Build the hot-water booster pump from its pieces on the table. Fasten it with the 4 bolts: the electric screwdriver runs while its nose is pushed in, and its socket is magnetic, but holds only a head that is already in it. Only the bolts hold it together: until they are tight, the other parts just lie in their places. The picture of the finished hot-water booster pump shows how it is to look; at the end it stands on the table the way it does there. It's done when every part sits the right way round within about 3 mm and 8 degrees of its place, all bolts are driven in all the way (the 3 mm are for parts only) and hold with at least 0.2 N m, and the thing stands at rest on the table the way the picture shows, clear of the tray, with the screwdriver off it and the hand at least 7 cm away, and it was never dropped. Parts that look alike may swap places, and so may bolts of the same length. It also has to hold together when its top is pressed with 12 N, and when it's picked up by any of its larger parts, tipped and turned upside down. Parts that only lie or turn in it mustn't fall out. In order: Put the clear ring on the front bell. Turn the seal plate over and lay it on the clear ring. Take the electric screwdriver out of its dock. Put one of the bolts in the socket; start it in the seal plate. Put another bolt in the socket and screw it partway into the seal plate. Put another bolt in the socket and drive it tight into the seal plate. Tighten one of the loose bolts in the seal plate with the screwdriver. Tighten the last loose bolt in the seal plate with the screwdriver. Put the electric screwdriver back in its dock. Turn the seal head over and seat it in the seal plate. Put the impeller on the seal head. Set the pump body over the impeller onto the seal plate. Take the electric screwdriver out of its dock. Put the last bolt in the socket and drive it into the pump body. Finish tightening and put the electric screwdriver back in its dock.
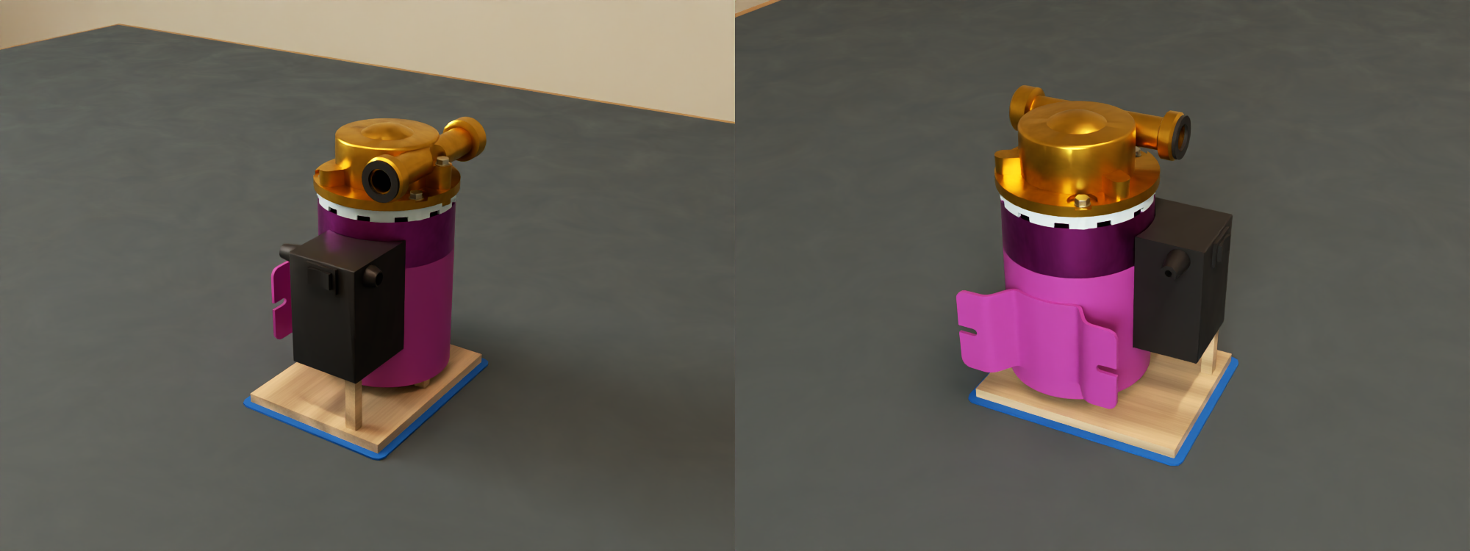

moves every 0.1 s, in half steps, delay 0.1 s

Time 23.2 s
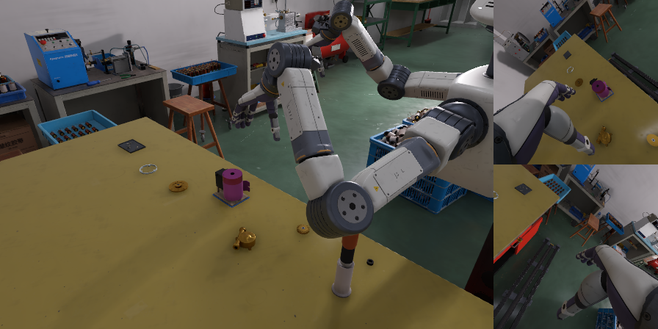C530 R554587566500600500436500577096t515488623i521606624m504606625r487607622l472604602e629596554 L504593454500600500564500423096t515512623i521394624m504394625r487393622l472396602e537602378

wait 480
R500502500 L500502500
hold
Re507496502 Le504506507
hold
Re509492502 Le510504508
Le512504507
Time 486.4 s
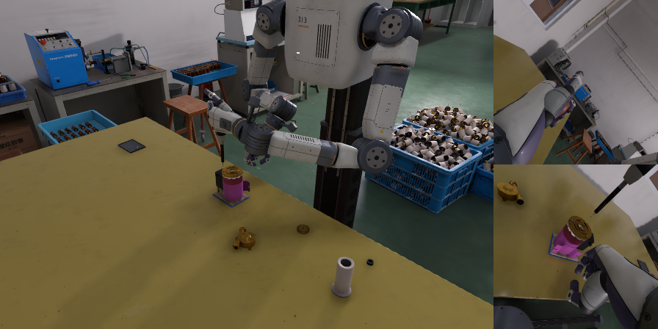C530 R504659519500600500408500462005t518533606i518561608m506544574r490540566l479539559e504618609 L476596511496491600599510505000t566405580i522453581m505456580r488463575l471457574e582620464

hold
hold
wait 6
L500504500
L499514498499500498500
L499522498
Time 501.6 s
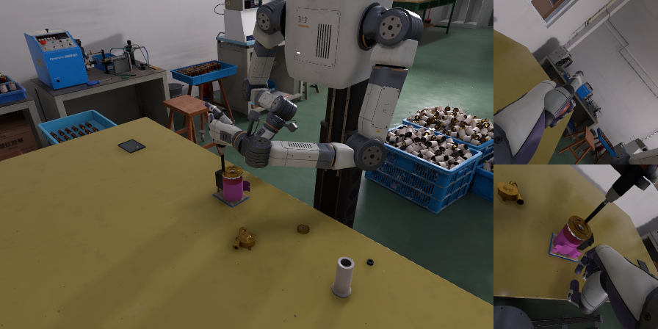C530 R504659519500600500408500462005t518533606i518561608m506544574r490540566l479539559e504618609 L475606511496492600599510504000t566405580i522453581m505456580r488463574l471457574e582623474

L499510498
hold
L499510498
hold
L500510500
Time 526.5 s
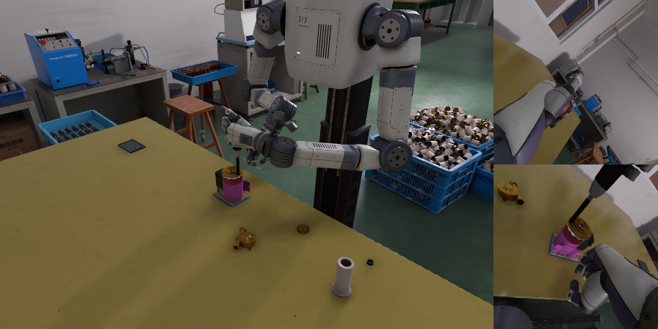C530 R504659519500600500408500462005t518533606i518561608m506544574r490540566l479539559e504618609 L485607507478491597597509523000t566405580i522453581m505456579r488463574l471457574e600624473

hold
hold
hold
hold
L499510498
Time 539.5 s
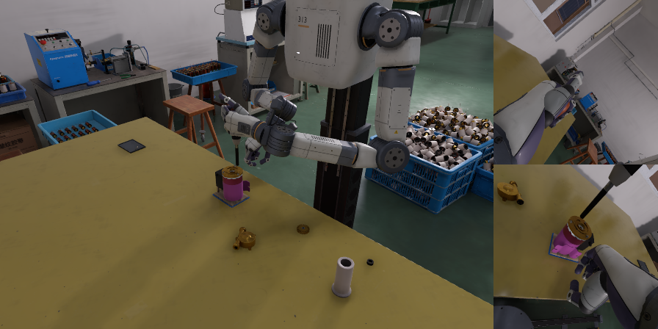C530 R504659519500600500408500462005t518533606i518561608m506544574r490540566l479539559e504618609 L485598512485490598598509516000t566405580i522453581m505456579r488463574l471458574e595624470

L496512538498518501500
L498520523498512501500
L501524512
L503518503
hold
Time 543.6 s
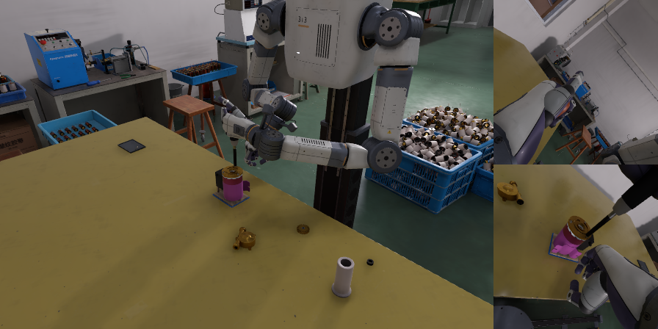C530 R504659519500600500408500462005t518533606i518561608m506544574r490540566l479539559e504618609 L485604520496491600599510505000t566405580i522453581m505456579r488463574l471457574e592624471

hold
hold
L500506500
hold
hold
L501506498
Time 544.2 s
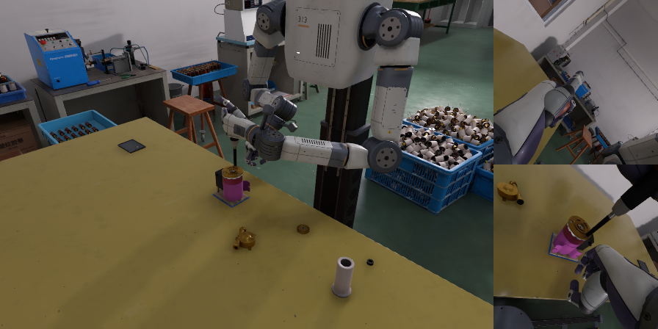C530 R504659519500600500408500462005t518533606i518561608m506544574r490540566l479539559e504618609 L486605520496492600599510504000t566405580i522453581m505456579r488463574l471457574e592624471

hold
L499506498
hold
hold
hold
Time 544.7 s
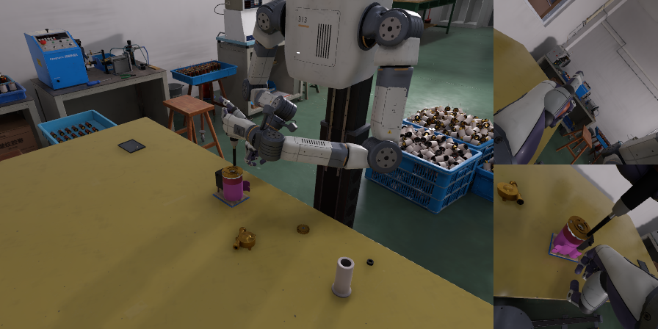C530 R504659519500600500408500462005t518533606i518561608m506544574r490540566l479539559e504618609 L486605520497492600599511504000t566405580i522453581m505456579r488463574l471457574e592624471

L499508498
hold
hold
L499504498
hold
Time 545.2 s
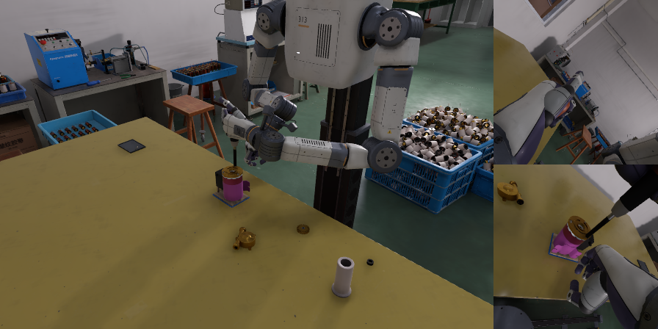C530 R504659519500600500408500462005t518533606i518561608m506544574r490540566l479539559e504618609 L486605520496491600599510504000t566405580i522453581m505456579r488463574l471457574e592624471

L501506498
hold
L499506498
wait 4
L497506497
hold
L499506496
L501506498
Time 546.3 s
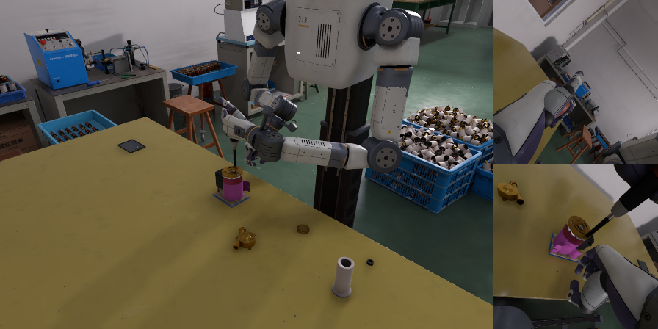C530 R504659519500600500408500462005t518533606i518561608m506544574r490540566l479539559e504618609 L485605520497492600599510504000t566405580i522453581m505456579r488463574l471457574e592624471

L503508497
hold
L502506499
L500506500
L498506501
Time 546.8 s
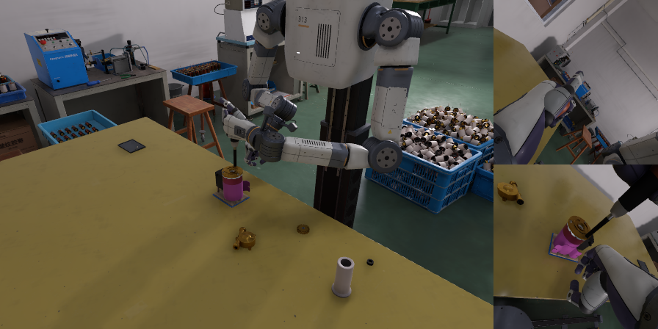C530 R504659519500600500408500462005t518533606i518561608m506544574r490540566l479539559e504618609 L486606520496492600599510504000t566405580i522453581m505456579r488463574l471457574e593624471

hold
L498508499
hold
L499506498
hold
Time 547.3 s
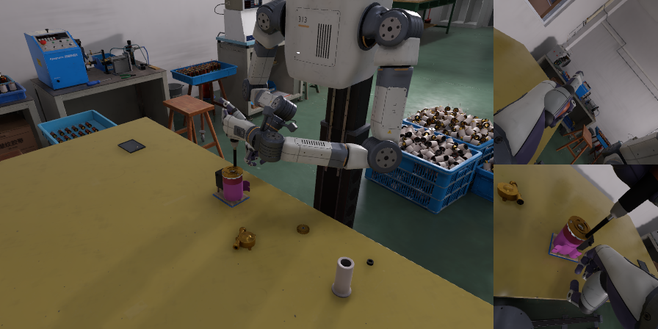C530 R504659519500600500408500462005t518533606i518561608m506544574r490540566l479539559e504618609 L486606520496492600599510504000t566405580i522453581m505456579r488463574l471457574e592624471

hold
hold
hold
Le499512556
hold
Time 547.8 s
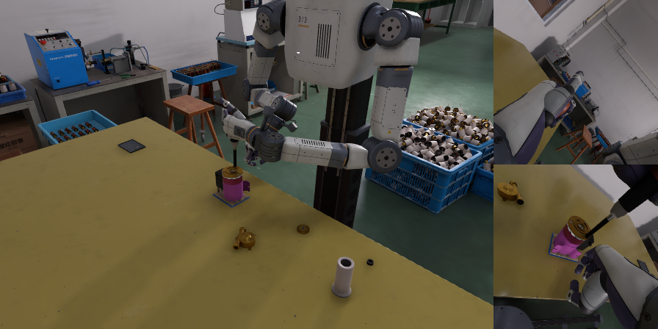C530 R504659519500600500408500462005t518533606i518561608m506544574r490540566l479539559e504618609 L486606520497492600599510504000t566405580i522453581m505456579r488463574l471457574e592625475

L499508498
L499508498
L499510496
hold
hold
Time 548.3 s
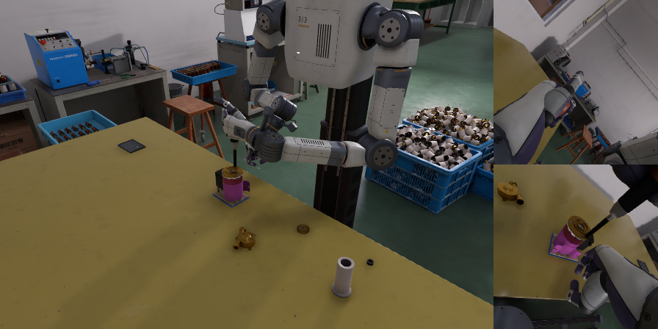C530 R504659519500600500408500462005t518533606i518561608m506544574r490540566l479539559e504618609 L486606520496492600599510504000t566405580i522453581m505456579r488463574l471457574e592625478

L499508498
L499510498
hold
hold
hold
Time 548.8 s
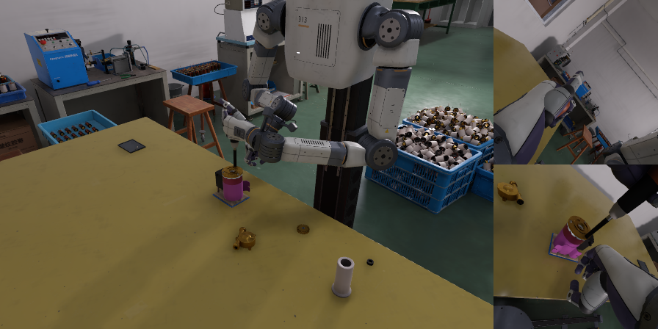C530 R504659519500600500408500462005t518533606i518561608m506544574r490540566l479539559e504618609 L486607520496492600599510504000t566405580i522453581m505456579r488463574l471457574e592625479

L499510498
hold
hold
hold
L499510496
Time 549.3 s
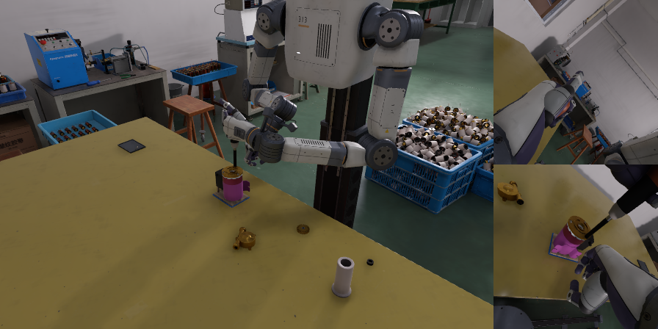C530 R504659519500600500408500462005t518533606i518561608m506544574r490540566l479539559e504618609 L486607520496492600599510504000t566405580i522453581m505456579r488463574l471457574e592625479

hold
hold
hold
hold
L499510498
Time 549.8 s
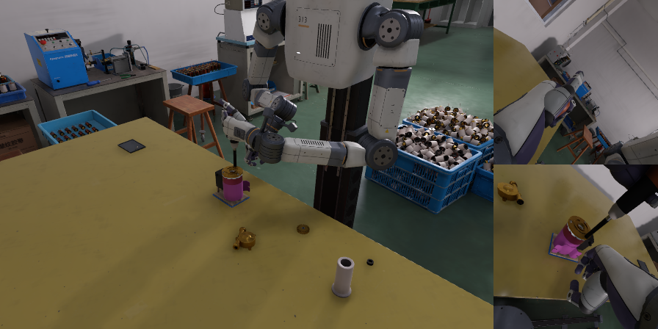C530 R504659519500600500408500462005t518533606i518561608m506544574r490540566l479539559e504618609 L486607520496492600599511505000t566406580i522453581m505456580r488463574l472457574e592625479

L499510498
hold
hold
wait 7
Le502504522
L499506496
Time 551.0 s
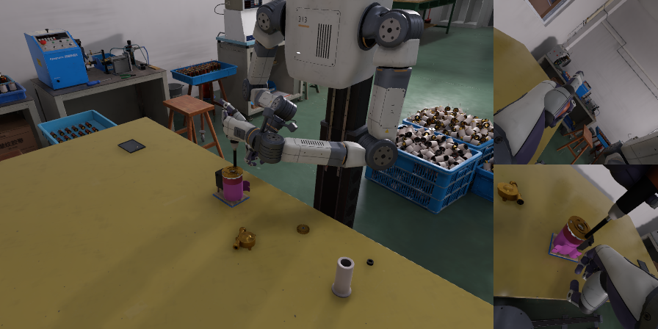C530 R504659519500600500408500462005t518533606i518561608m506544574r490540566l479539559e504618609 L486607520496492600599511504000t566406580i522453581m505456580r488463574l472457574e592625480

L501502498e503500497
L501496496e506496478
L501492496e504496476
L499488498e502496477
L499482498e501494475
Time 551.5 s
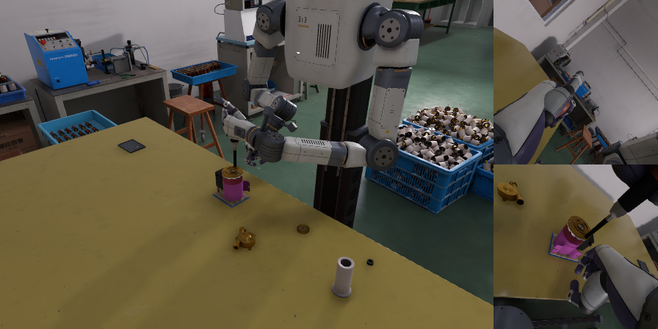C530 R504659519500600500408500462005t518533606i518561608m506544574r490540566l479539559e504618609 L486606519496491600599510504000t566405580i522453581m505456580r488463574l471457574e593625478

L500476500e501492473
L502478501e501492473
L501480502
L501480502
L500484500
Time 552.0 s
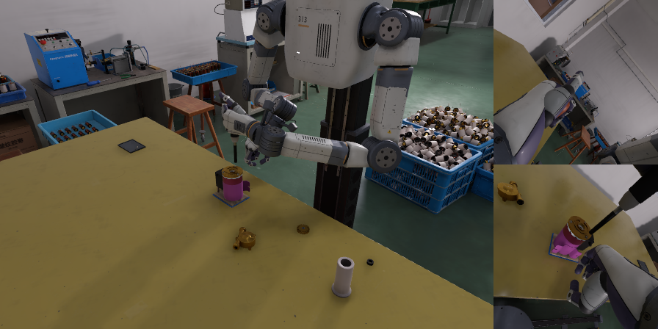C530 R504659519500600500408500462005t518533606i518561608m506544574r490540566l479539559e504618609 L486600520496491600599510505000t566405580i522453581m505456579r488463574l471457574e592624472

L500488500
L500492500
L500496500
hold
hold
hold
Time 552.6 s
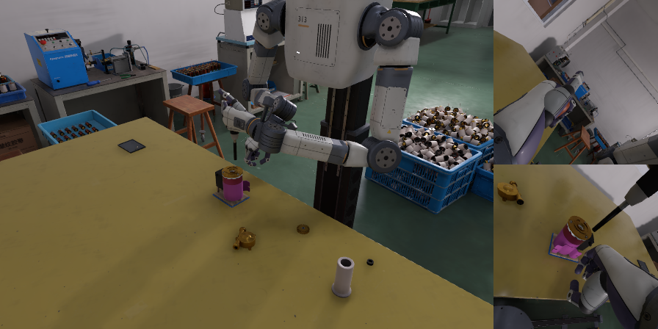C530 R504659519500600500408500462005t518533606i518561608m506544574r490540566l479539559e504618609 L486599520496491600599510505000t566405580i522453581m505456579r488463574l471457574e592623471

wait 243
R497498503 L500498500
R485494514500494500500 L500496500
R470488527500488500500 L500494500
R451484540500482500500 L500492500
R437478551500478500500 L500492500e499498488
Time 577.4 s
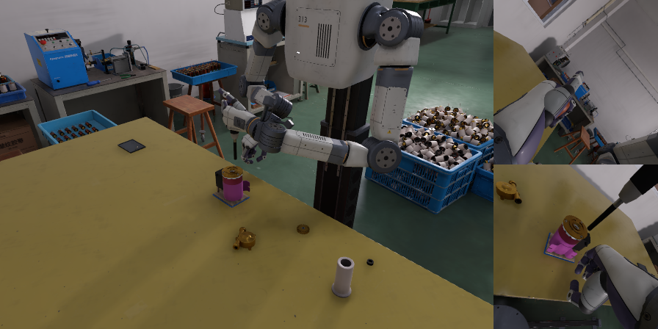C530 R499657524500600500411500455005t518533606i518561608m506544574r490540566l479539559e498612615 L486598519496491600599510505000t566405580i522453581m505456579r488463574l471457574e592623471

R427472559500474500500 L498490501e499496480
R423464561500472500500 L498488501e497494476
R422452548500470500500 L500486500e497492476
R426442531500470500500 L500486500e498492478
R430430509500470500500 L500488500
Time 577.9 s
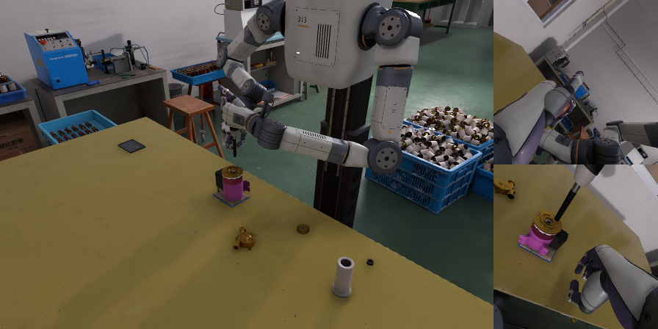C530 R479646536499600500425500434005t518533606i518561608m506544574r490540566l479539559e474584632 L485595520496491600599510505000t566405580i522453581m505456579r488463574l471457574e591622466

R435426491500470500500 L500488500
R437422476500470500500 L502488499
R443422468500472500500 L502490499
R447420467499472498500 L499492498
R448424471499474498500 L499492498
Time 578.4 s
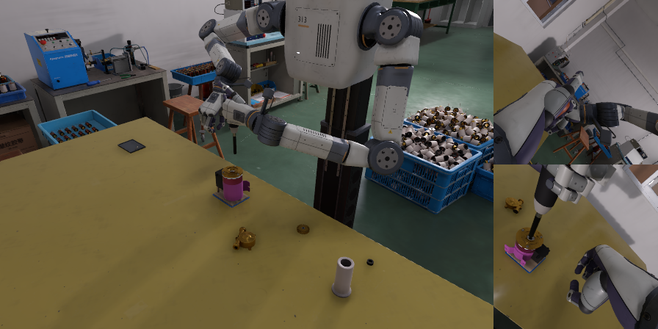C530 R464627531499600501444500417005t518533606i518561608m506544574r490540566l479539559e461562631 L486593519496491600599510505000t566405580i522453581m505456579r488463574l471457574e590621464

R449430475500476500500 L500492500
R456438477498480501500 L501492502
R464446481498484501500 L499492502
R470454483500486500500
R478466487500488500500 L500494500
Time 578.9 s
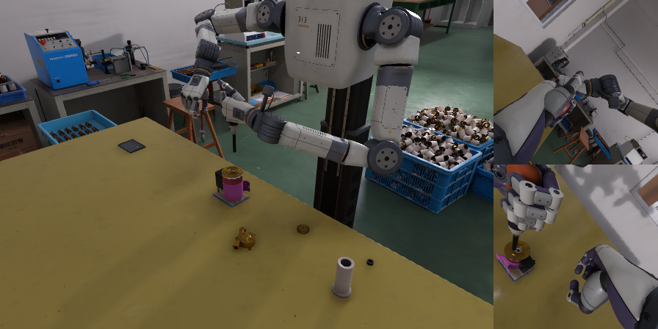C530 R454612526499600500458500409005t518533606i518561608m506544574r490540566l479539559e458554631 L485591520496491600599510505000t566405580i522453581m505456579r488463574l471457574e590621464

R485476490499492498500 L502496499
R490488494
R498496499
hold
hold
hold
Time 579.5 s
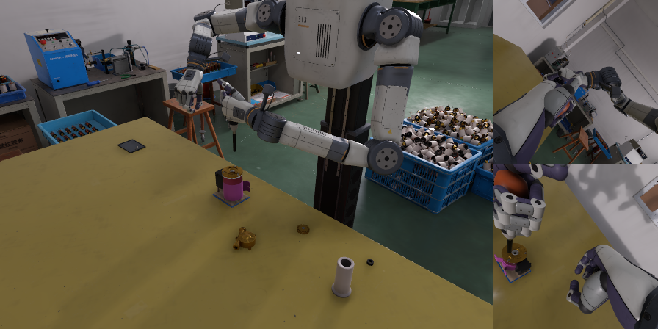C530 R451608524500600500462500407005t518533606i518561608m506544574r490540566l479539559e457554630 L485590520496491600599510505000t566405580i522453581m505456579r488463574l471457574e590621464

B500502500
B501509500
B501522500
B500537499
B500550499
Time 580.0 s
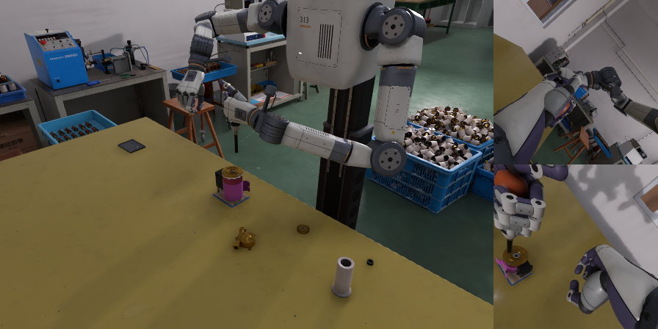C530 R455609519500600500462500407005t518533606i518561608m506544574r490540566l479539559e462554624 L489591515496491600599509504000t566405580i522453581m505456579r488463574l471457574e595621458

B501559499
B501563499
B500565499
B500564499
B501559499
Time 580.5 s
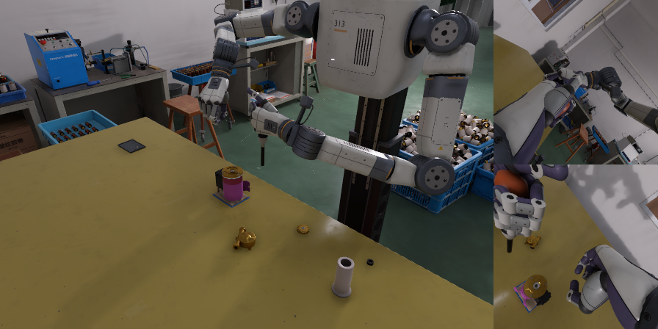C530 R478608495500600500462500408005t518533606i518561608m506544574r490540566l479539559e484554601 L512591491497491600599510504000t566405580i522453581m505456579r488463574l471457574e616621434

B501550499
B500539499
B500525500
B500510500
hold
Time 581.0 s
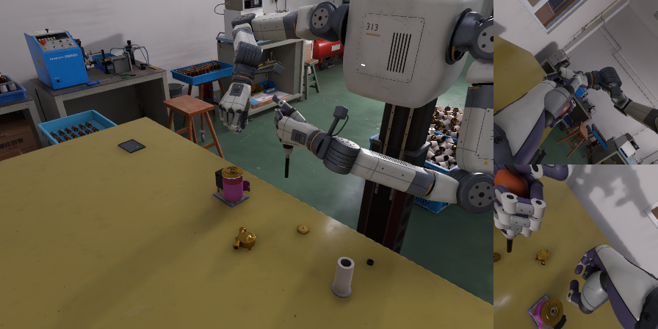C530 R491608482499600501462500408005t518533606i518561608m506544574r490540566l479539559e496554588 L525590477497491600599510504000t566405580i522453581m505456579r488463574l471457574e628621422

hold
hold
hold
hold
hold
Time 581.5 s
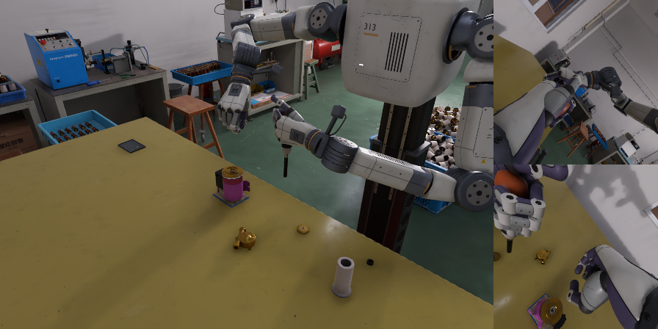C530 R490608483500600500462500408005t518533606i518561608m506544574r490540566l479539559e496554588 L524590478497491600599510504000t566405580i522453581m505456579r488463574l471457574e628621421

hold
hold
hold
hold
hold
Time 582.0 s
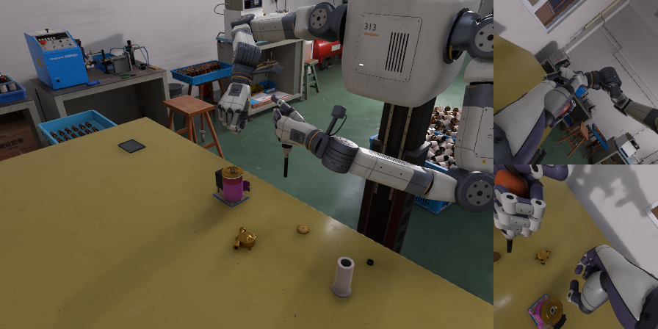C530 R490608483500600500462500408005t518533606i518561608m506544574r490540566l479539559e496554588 L524590478497491600599510504000t566405580i522453581m505456579r488463574l471457574e628621421

hold
hold
L503500495498498501500
L510504476498494501500
L516508454500488500500
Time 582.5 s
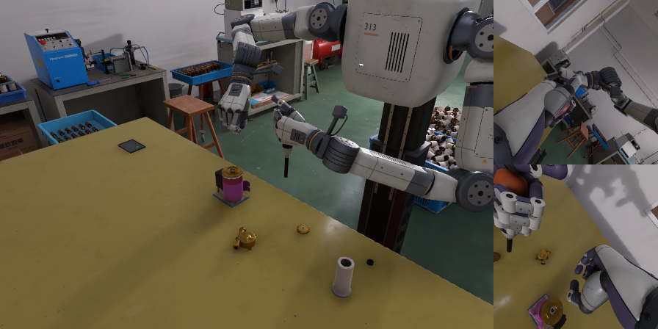C530 R490608483500600500462500408005t518533606i518561608m506544574r490540566l479539559e496554588 L524591476495491600599510506000t566405580i522453581m505456579r488463574l471457574e629621421

L523512433500480500500
L526514420500476500500
L529518409499474498500
L530520405500474500500
L532522404498472501500
